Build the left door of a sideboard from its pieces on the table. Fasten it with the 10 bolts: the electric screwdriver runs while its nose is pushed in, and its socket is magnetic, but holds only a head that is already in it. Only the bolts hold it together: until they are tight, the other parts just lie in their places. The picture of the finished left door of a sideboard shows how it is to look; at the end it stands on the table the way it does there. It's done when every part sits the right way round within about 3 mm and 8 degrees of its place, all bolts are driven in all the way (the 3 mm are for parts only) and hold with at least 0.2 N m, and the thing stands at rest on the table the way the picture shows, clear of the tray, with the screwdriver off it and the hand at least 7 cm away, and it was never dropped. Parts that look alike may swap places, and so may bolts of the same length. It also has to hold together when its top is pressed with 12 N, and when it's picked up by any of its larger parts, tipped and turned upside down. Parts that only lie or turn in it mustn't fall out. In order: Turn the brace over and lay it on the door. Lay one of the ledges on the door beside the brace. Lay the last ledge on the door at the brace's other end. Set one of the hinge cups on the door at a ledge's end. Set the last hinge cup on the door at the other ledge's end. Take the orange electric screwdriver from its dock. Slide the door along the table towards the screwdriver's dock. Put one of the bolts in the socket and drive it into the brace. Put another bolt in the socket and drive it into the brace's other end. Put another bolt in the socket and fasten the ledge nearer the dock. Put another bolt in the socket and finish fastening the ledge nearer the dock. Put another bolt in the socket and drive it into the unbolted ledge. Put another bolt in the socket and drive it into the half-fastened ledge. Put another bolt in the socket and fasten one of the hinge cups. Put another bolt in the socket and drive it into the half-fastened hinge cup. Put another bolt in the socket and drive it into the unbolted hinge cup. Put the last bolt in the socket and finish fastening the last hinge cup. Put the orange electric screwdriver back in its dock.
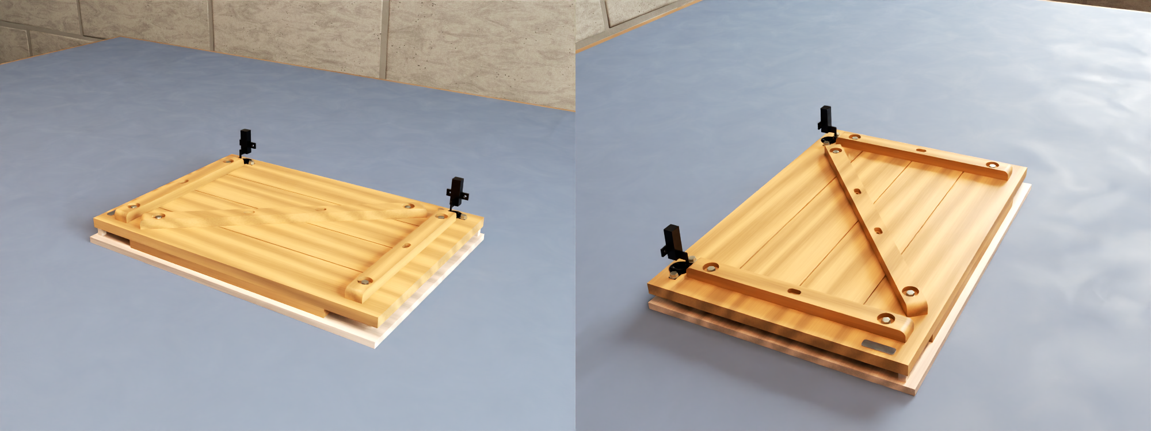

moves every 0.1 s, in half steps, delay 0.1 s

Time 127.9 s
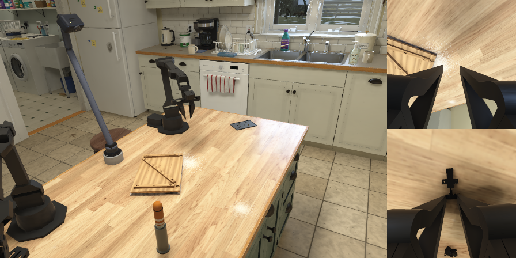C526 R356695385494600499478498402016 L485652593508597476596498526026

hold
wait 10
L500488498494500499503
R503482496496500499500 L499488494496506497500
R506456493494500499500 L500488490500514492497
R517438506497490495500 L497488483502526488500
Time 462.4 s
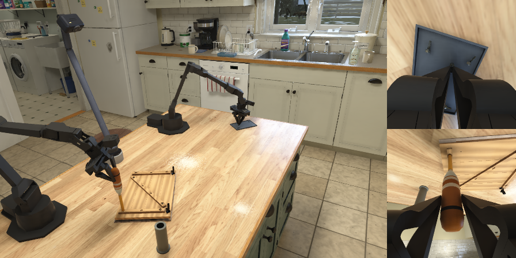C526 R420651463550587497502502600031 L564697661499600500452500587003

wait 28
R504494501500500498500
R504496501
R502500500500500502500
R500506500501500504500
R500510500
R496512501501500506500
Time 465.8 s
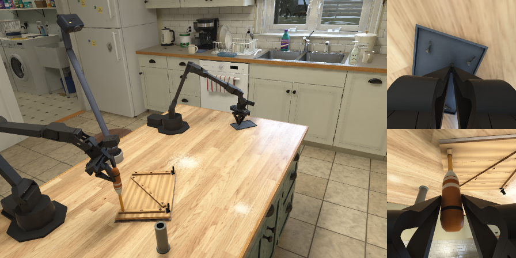C526 R420652463549587497502502600031 L564697661499600500452500588003

hold
hold
R496510501
R494510499
hold
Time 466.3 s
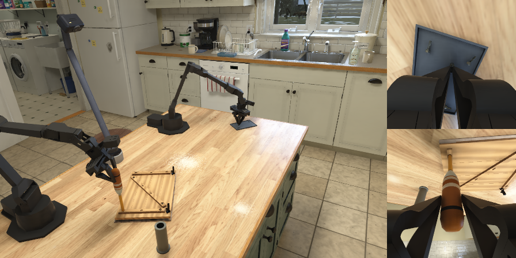C526 R420652463549587497502502600031 L564697661499600500452500588003

R496510499
hold
hold
R496510499
R496512499
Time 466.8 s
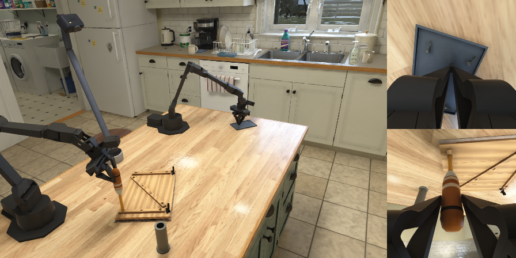C526 R420652463549587497502502600031 L564697661499600500452500588003

hold
hold
R496510501
hold
hold
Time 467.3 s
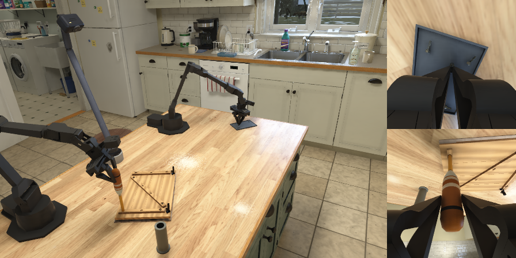C526 R420652463549587497502502600031 L564697661499600500452500588003

R496510501
hold
hold
R498500500500500500500
R500486500501500496500
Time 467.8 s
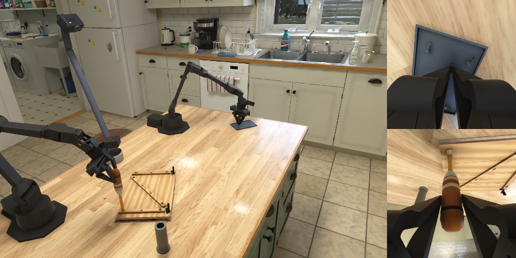C526 R420652463549587497502502600031 L564697661499600500452500588003

R500482498499500494500
R500482498
R502484498
hold
hold
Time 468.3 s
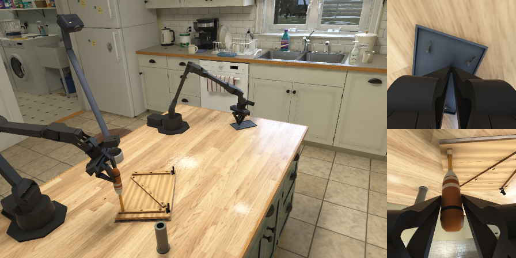C526 R420652463549587497502502600031 L564697661499600500452500588003

hold
hold
hold
hold
hold
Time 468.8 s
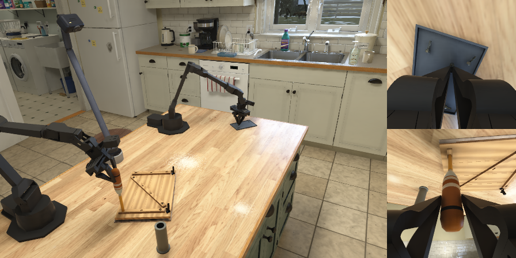C526 R420652463549587497502502600031 L564697661499600500452500588003

hold
hold
R502492498500500498500
R502502498500500500500
R502508498501500504500
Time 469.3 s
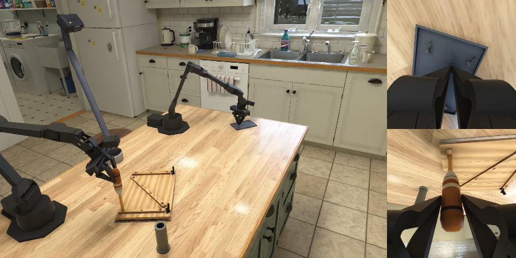C526 R420652463549587497502502600031 L564697661499600500452500588003

R500514500501500506500
R498514500
hold
R496510501
R494510501
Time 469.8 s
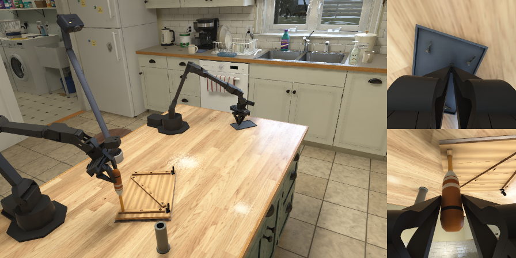C526 R420653463548588497502502600031 L564697661499600500452500588003

hold
hold
hold
R494512501
hold
